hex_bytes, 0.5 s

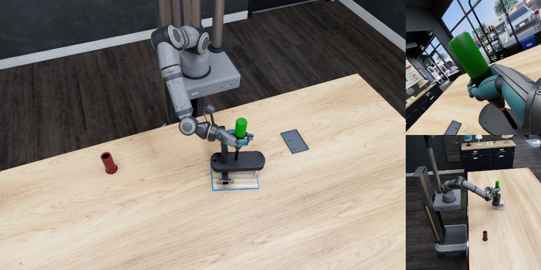R 166 825 649, 92 17 34, 36 -6 -93, 0, tips 13 42 100, 19 48 102, 4 33 101. Base. Camera 1789, 0 79 62, 100 0 0

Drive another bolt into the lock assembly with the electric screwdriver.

8B08167E8800800800FFF8077E781380081B813800800800800800800
